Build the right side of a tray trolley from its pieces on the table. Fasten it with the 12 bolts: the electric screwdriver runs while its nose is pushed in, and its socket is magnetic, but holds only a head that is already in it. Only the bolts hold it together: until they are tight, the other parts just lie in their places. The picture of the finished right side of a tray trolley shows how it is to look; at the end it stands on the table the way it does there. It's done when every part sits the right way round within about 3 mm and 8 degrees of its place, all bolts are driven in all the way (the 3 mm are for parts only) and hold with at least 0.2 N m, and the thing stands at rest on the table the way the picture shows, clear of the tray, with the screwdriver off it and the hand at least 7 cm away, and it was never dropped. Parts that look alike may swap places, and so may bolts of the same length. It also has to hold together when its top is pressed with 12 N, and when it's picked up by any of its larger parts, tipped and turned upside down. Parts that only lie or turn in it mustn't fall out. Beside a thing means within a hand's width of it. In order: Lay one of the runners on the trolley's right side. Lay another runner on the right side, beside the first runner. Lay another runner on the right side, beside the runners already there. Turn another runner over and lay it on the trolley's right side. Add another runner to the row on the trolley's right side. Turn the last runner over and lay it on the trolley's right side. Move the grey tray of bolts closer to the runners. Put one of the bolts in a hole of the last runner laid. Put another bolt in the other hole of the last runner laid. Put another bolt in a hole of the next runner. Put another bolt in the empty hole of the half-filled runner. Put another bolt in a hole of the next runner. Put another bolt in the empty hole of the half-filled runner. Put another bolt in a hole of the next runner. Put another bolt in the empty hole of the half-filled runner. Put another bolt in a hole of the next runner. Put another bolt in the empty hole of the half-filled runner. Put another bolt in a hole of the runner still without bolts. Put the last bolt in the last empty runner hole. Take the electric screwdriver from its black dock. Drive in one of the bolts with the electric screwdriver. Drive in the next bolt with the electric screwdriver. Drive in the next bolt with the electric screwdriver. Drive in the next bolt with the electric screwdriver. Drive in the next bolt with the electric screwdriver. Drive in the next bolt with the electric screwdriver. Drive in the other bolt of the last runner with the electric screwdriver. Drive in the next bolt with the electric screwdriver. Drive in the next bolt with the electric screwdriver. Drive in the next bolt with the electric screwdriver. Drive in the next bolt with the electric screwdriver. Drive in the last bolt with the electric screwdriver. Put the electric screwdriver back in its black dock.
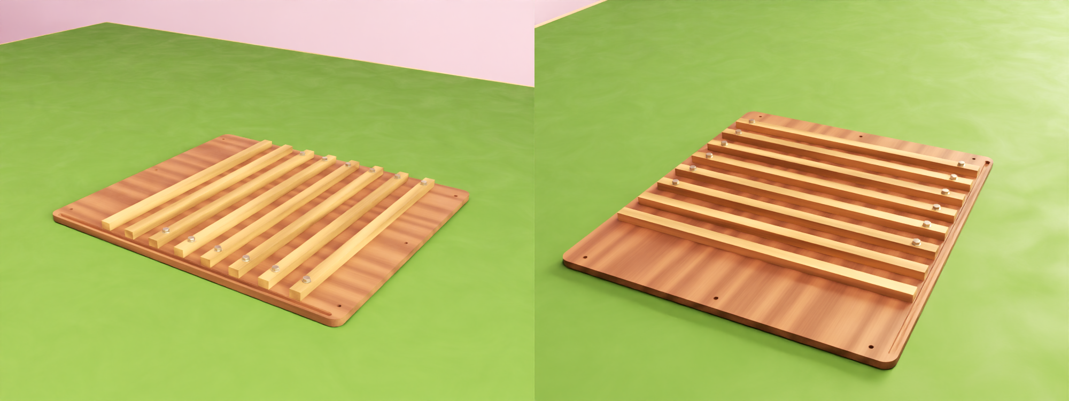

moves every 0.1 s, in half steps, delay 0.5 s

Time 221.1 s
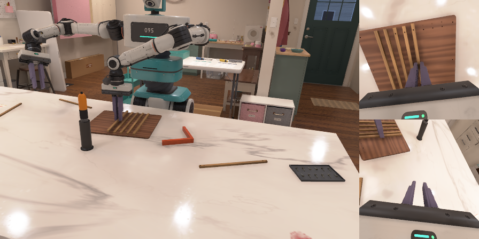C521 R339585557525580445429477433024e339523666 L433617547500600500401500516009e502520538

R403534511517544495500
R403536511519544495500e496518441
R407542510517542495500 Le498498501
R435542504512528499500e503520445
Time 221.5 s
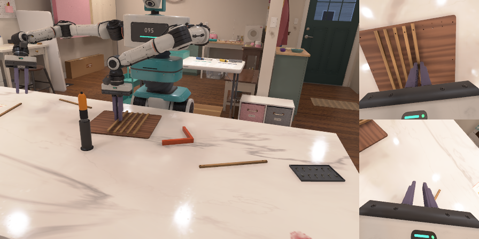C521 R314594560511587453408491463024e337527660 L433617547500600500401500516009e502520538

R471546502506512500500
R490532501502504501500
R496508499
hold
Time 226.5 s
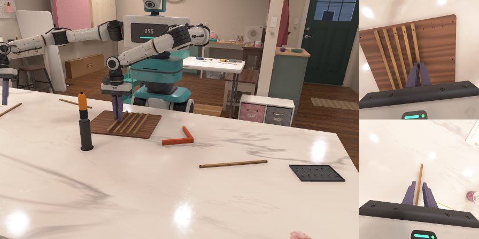C521 R289609563500594466400500500024e337535642 L433618548501600500401501516009e501521538

hold
L500504500
hold
hold
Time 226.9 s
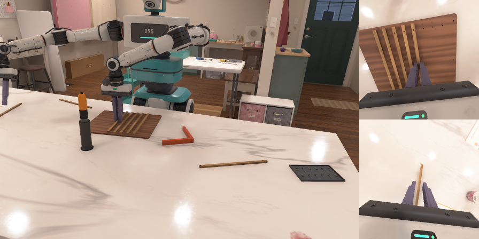C521 R289609563500594465400500500024e337535642 L433618548501600500401501516009e501521538

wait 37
L500502500
L500500500
L500498500
L500494500
hold
hold
L500502500500498500500
L500506500
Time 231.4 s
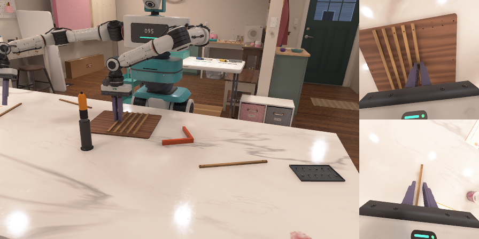C521 R289609563500594466400500500024e337535642 L433619548501600500401501516009e501521538

L499508498
L499506498
L500504500500500500500
hold
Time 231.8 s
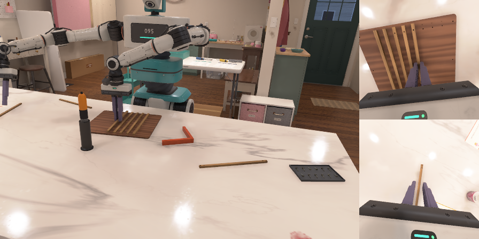C521 R289609563500594466400500500024e337535642 L433618548501600500401501516009e501521538

hold
hold
hold
hold
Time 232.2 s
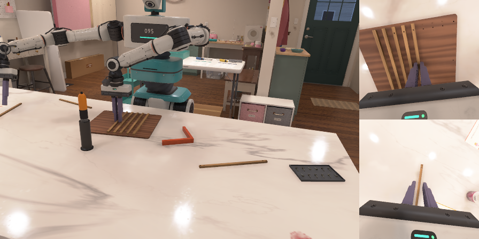C521 R289609563500594465400500500024e337535642 L433619548500600500401500515009e501521538

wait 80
E499497
E495487
E492480
E493482
hold
hold
hold
hold
hold
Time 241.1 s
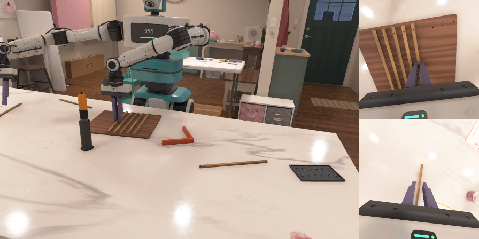C521 R289609563500594465400500500024e337535642 L433619548500600500401500516009e501521538

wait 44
L500504500500500500514
L500504500500500500508
hold
hold
hold
hold
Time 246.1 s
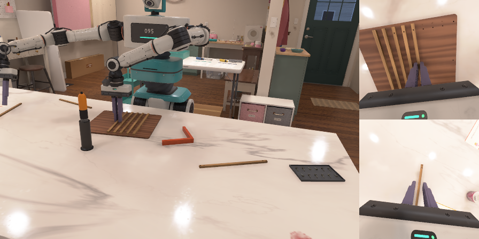C521 R289609563500594465400500500024e337535642 L433619548500600500401500516009e501521538

R500504500 L500496500
R500522500 L500480500
R500540500 L499466498
R498542501 L499458498
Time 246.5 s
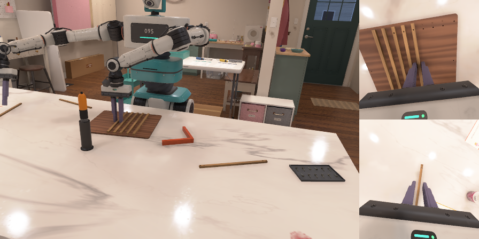C521 R289609563500594466400500500024e337535642 L433619548500600500401501516017e500522538

R496534501 L500456500
R497522499 L500458500
R500512500 L501466502
R498508501 L500482500
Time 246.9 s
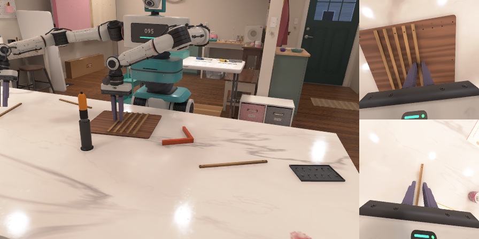C521 R289612563500594466400500500024e337535642 L433616547500600499401500516017e501521538

R498508501
hold
hold
R500500500 L501500502
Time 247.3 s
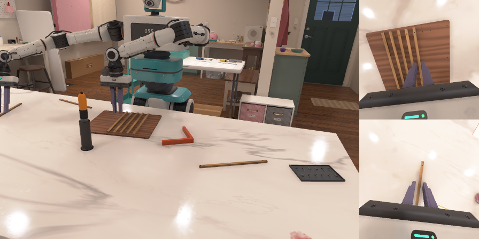C521 R289619563500594465400500500024e338538639 L433607547500600500401500516017e502515538

hold
hold
hold
hold
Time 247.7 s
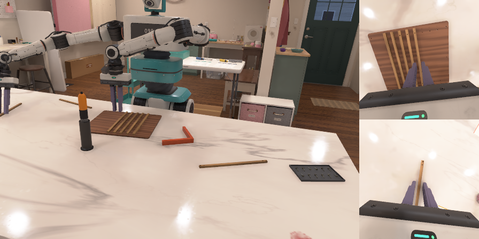C521 R288620563500594466400500500024e338539639 L433606547500600500401500516017e503514538

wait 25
R500500500500500500476
hold
hold
hold
hold
hold
R500490500 L499492498504498507509
R503462501 L504472492511494522500
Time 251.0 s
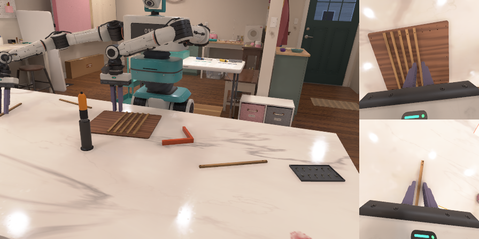C521 R288620563500594466400500500024e338539639 L433606548500600500401500516017e503514538

R515438500501502496500 L509452489520490536500
R542430493501504485500 L510436486525486545500e630502480
R569438484504508473500 L510430486526484548500
R592456479505510463500 L508424485528486550500
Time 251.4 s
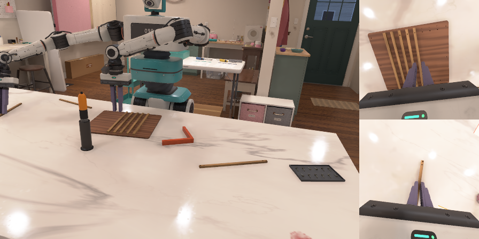C521 R288620563500594466400500500008e338539639 L433606548500600500401500516017e503514538

R608470476504510459500 L510424484528486550500
R612476475503510457500 L513422481528486550500
R612476477505510456500 L515422482528486550500
R610474477505512456500 L515422481528484550500
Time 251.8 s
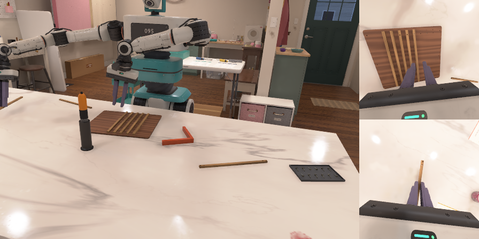C521 R294607562506594466400507502008e337534642 L434594545471595513405470504026e531515533

R608472478505512456500 L515424481526486548500
R607472481503510457500 L512432484522488543500
R607472479503510457500 L508448487519490532500
R607474474505512456500 L502474493512496517500
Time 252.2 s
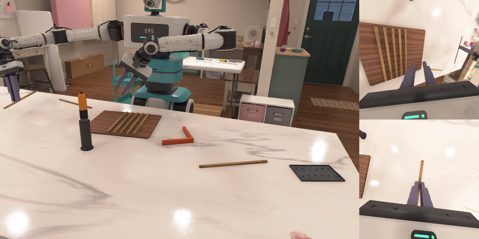C521 R318600557531589468408536511008e337534641 L437577541436573526423438485026e556525538

R609474472503512457500e503508501
R605474473503512457500
R602472476503512457500 L501500502
R603470475503512457500
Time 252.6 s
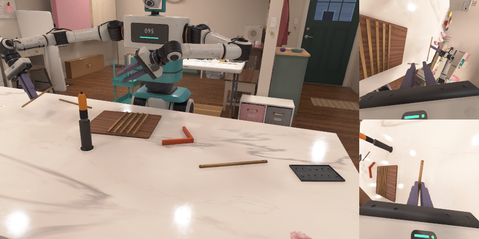C521 R339595553553578467422560519008e338536641 L440563537415545528447422467026e568533544

R605468475503512457500
R604468477505512456500
R602468478503512457500
R600468477504512459500
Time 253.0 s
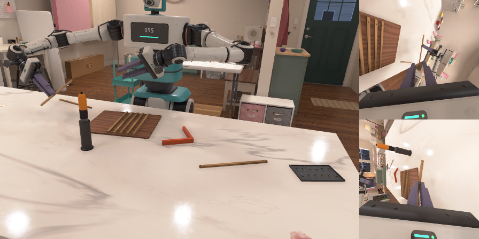C521 R362589547572559464448581528008e338538641 L440559536412537529454420462026e569535546

R599468475504510459500
R598466473503512457500e513538488
R600466470503512457500
R598468473504512459500
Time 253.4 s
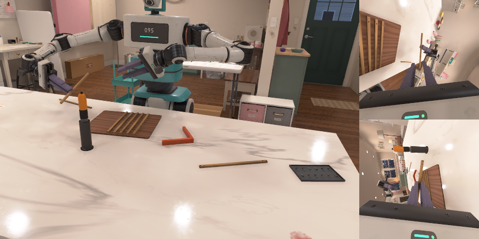C521 R386582542584535458479592534008e339543642 L441559537412537529454420462026e570535546

R591470477504512461500
R575476485504510467500
R551484490503506476500
R523494495
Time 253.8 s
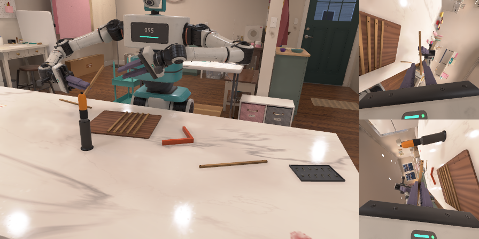C521 R408575536587508451512592537008e342550641 L441559537412537529454420462026e569535546

hold
hold
hold
hold
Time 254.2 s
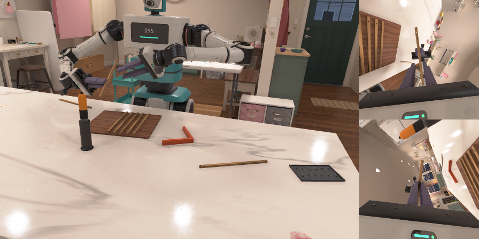C521 R429568531581483444543582538008e350565637 L441559537412537529454420462026e569535546

hold
hold
hold
hold
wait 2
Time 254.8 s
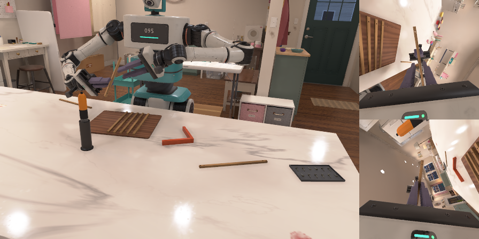C521 R431567530580482443545581538008e350566637 L441559537412537529454420462026e569536546

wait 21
L494502502
L475508506
L459514511
L463514510
L477510505
L486506502
L492504502
L496502501
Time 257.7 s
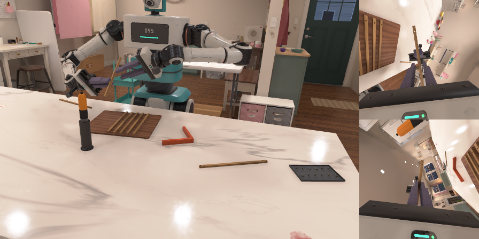C521 R431567530580482443545581538008e350566637 L436561538412537529454420462026e566536544

hold
L500500500500500500474
hold
hold
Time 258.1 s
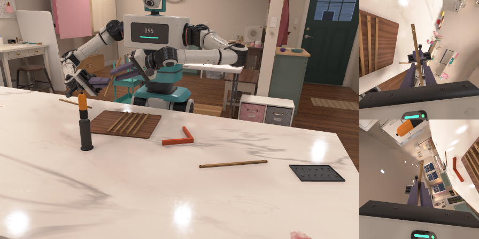C521 R431567530580482443545581538008e350566637 L432563539412537529454420462026e563537542

hold
hold
hold
hold
hold
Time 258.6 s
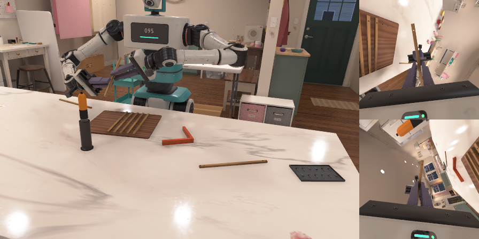C521 R431567530580482443545581538008e350566637 L432563539412537529454420462009e563537542

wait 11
R500500500500502500518
hold
R500500500500500500500
hold
hold
hold
hold
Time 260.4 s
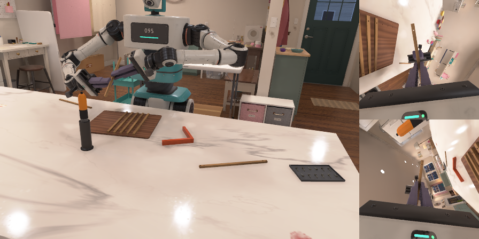C521 R431567530580482443545581538008e350566637 L432563539412537529454420462009e563537542

R488502508
R468508525
R451518539509502510503 L508502499497500497500
R446524547522502522500 L522504497493502490500
